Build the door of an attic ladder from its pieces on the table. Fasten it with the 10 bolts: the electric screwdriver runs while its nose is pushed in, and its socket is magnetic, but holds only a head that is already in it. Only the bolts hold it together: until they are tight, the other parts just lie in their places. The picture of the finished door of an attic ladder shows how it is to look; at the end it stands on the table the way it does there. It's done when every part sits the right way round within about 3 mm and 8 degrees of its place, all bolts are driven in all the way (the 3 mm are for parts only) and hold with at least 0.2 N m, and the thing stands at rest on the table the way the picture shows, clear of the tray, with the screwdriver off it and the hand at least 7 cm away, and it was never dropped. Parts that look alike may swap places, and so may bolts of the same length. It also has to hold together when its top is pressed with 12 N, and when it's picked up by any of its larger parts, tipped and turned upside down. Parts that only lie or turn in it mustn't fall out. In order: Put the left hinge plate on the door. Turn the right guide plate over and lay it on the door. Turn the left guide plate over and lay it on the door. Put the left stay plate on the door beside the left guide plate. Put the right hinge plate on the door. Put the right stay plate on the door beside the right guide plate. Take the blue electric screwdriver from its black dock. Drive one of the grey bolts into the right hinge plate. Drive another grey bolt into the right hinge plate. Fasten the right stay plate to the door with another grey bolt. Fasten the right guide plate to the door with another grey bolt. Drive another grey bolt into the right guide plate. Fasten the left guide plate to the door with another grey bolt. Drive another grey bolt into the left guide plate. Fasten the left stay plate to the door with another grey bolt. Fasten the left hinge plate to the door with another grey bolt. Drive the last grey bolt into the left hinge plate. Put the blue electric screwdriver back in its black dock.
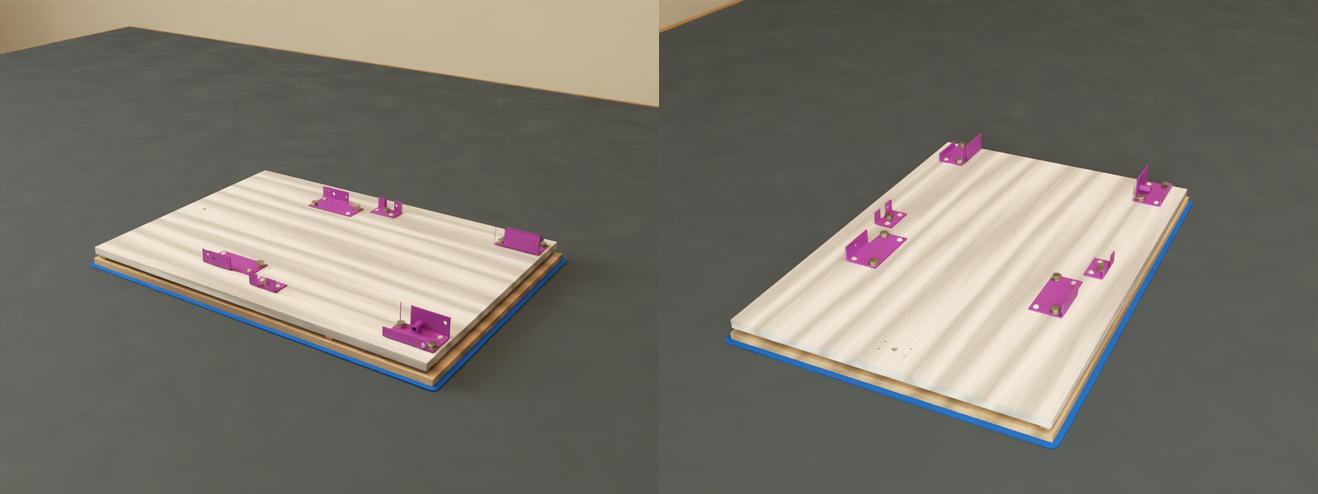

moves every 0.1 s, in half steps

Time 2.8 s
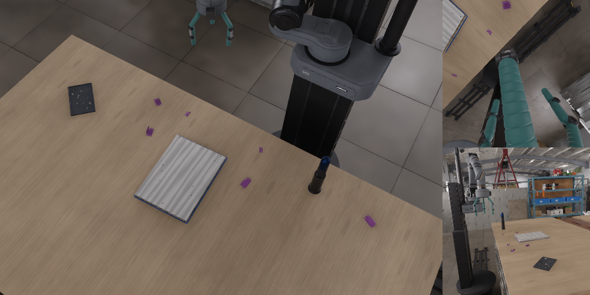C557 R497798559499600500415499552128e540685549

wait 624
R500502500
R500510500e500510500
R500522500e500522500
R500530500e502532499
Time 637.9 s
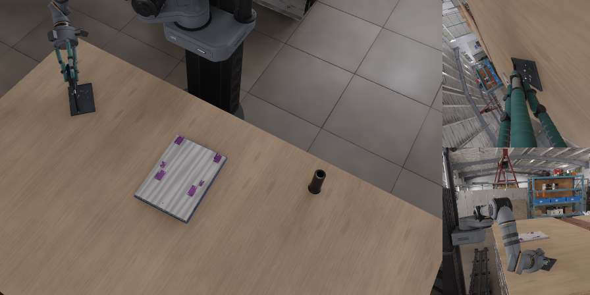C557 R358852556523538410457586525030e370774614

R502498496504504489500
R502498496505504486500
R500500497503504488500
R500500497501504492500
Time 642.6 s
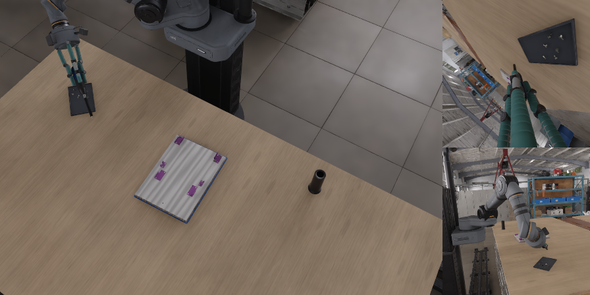C557 R373836538533555424467583545030e380749594

R563460423525488494500
R564460425525488496500
R567464425523490498500
R568466427524492499500
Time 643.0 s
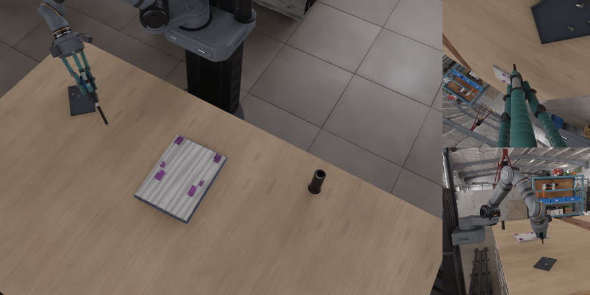C557 R385829524539567437465574557030e395735575

R567468430525492504500
R567468430526492505500
R569470429525494504500
R569472426524496505500
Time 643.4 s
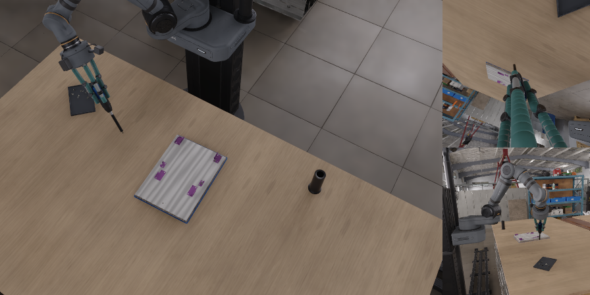C557 R402822506539581456459558570030e413727559

R571476427523496508500
R573478428522496509500
R575482429520498510500e580494443
R576488431518500511500
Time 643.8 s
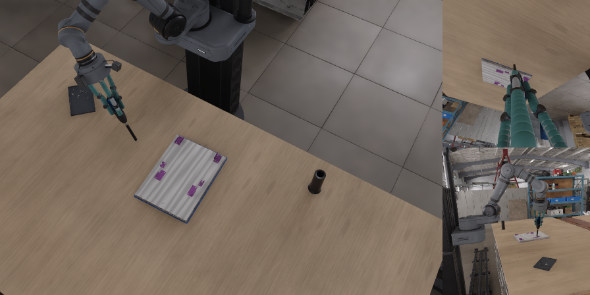C557 R418818490534590472453542578030e431724546

R576492431517502512500
R576492431515502514500
R574494432515500514500
R576496431515500514500
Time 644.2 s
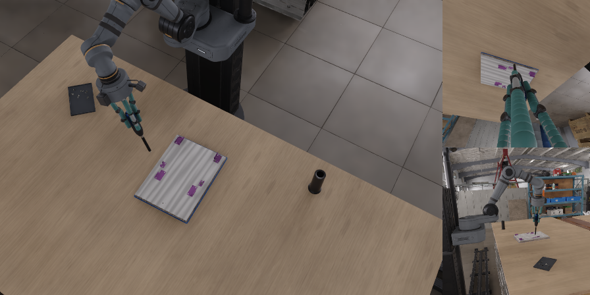C557 R435817475524596485450525583030e446725535

R579500431512502513500
R581502435510502513500
R585504439508504514500
R586506441507504512500
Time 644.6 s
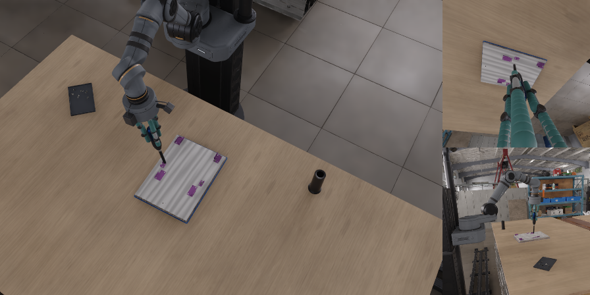C557 R453818461513599493450513585030e459729522

R589506441504502512500
R584508442504502512500
R584510445504504512500
R581512447503504510500
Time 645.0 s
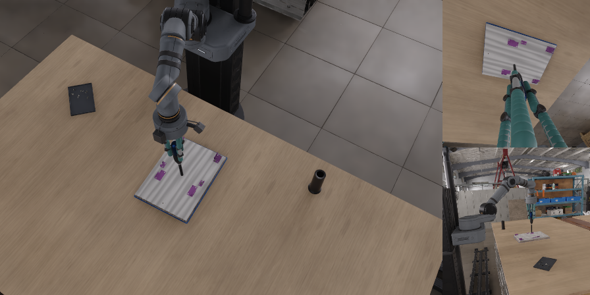C557 R470820450505600497451505587030e472738510

R567514455502502509500
R546516468499500506500
R524514479500500503500
R510508490
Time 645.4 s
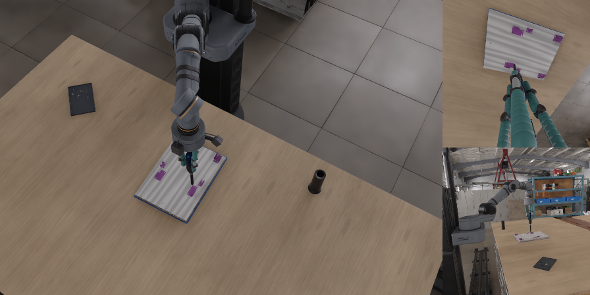C557 R481823442499600499451501587031e481747502

R502504496
hold
hold
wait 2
R501498502501500502500
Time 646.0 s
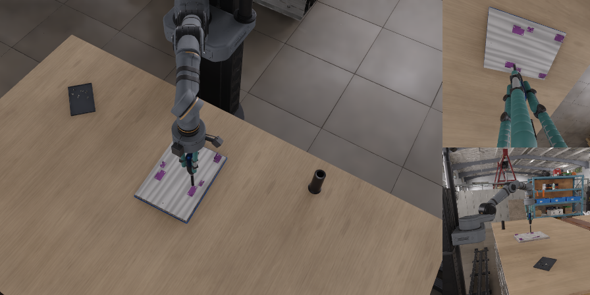C557 R481824442499600499451501587031e481748502

hold
hold
hold
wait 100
R500500500
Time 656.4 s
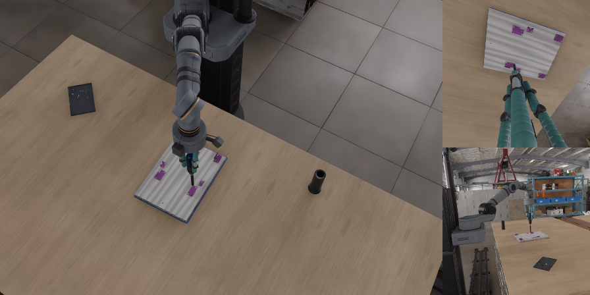C557 R481824442499600499451500587031e481748502

R500502500
R500504500
R501506502
R501506502
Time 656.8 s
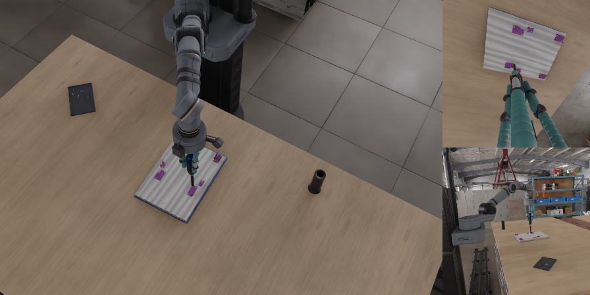C557 R481825442499600499451500587031e481748502

R500504500
R500502500
hold
hold
hold
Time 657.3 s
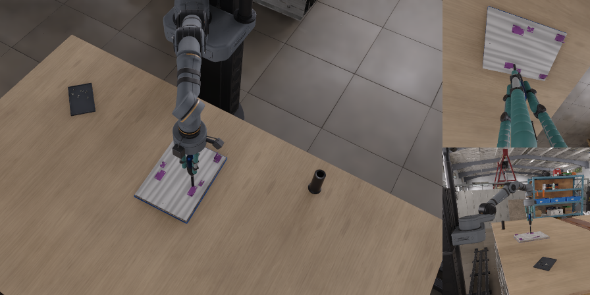C557 R482826442499600499451500587030e481748502

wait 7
R500500500
R500504500
R500508500
R500510500
R502510499
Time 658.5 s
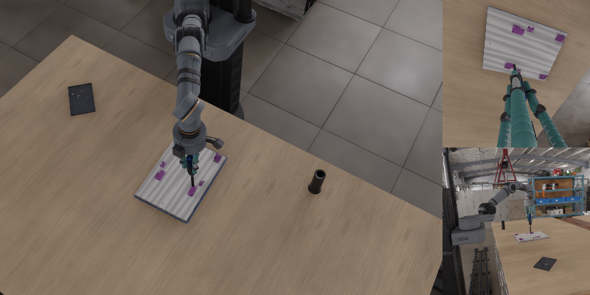C557 R482827442499600499451500587031e481748502

R502510499
hold
hold
hold
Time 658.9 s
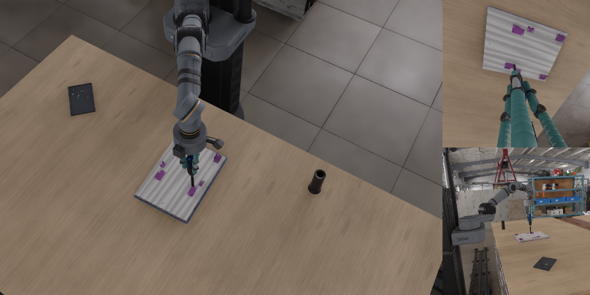C557 R482827442498600499451500587030e481749501

hold
R499508498
hold
hold
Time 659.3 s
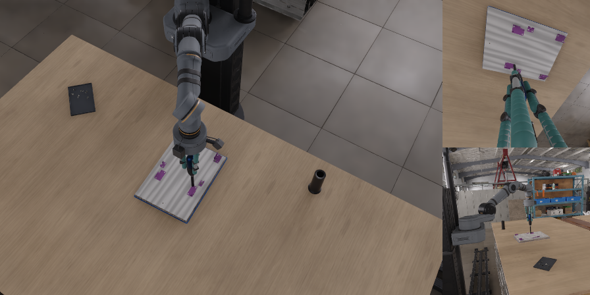C557 R482827442499600499451500587030e481749501

R502510499
hold
hold
hold
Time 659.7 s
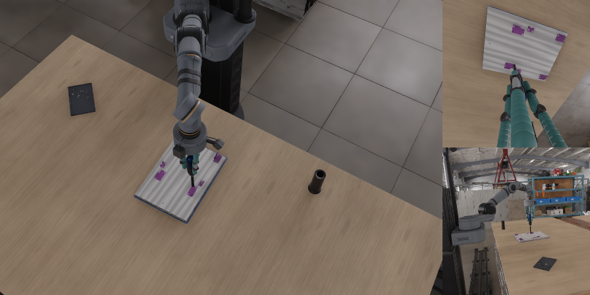C557 R482827442498600499451500587030e481749501

hold
hold
hold
hold
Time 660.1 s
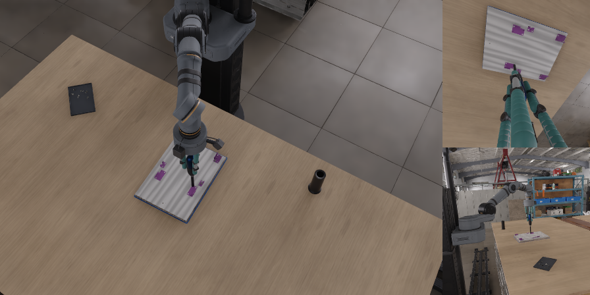C557 R482827442498600499451500587030e481749501

hold
R500510500
hold
hold
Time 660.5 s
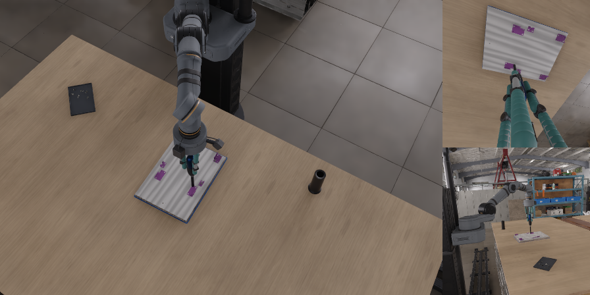C557 R482827442499600499451500587030e481748502

hold
hold
hold
hold
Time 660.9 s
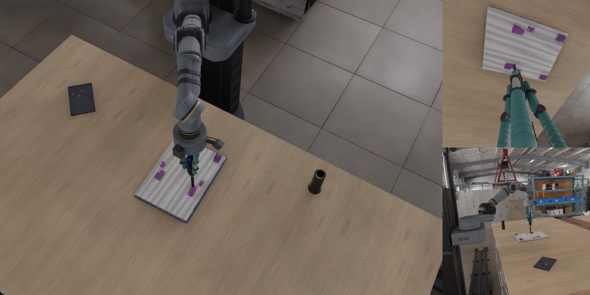C557 R482827442499600499451500587030e481748502

R500510497
hold
hold
hold
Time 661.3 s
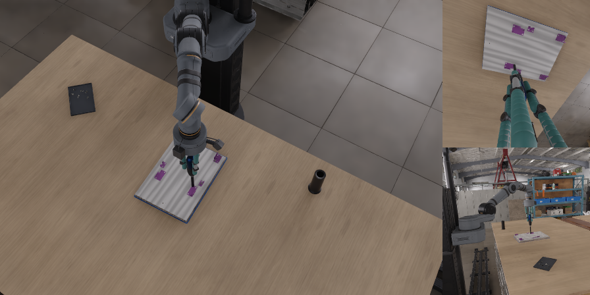C557 R482828442499600499451500587030e481749501

hold
R500510500
hold
hold
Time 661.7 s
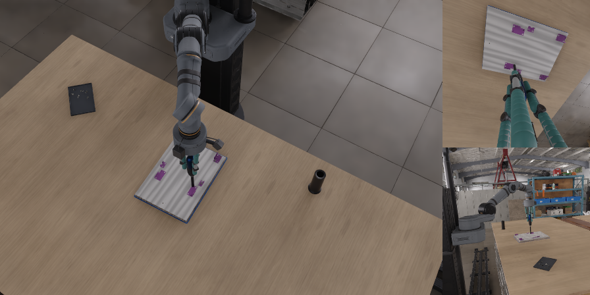C557 R482828442499600499451500587031e481749502

hold
hold
hold
hold
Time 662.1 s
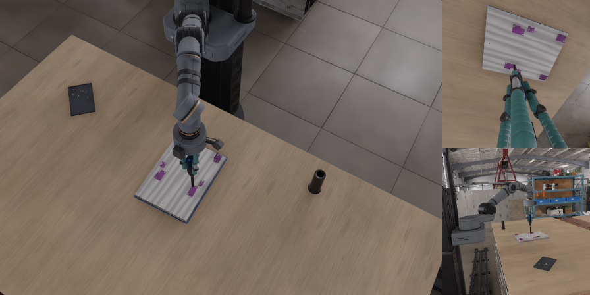C557 R482828442499600499451500587030e481749502

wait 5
R500504497
R500496497
R502484499
R500466500
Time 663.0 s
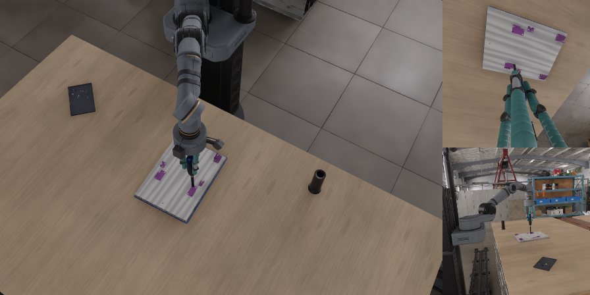C557 R482827442498600500451500587030e481749501

R500452500
R500458503
R500476500
hold
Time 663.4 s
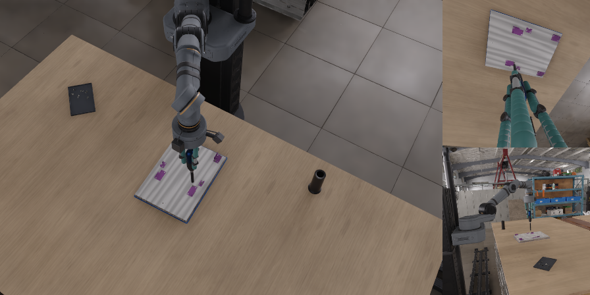C557 R481818442499600499451500587030e481748502

hold
hold
hold
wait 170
R500498503
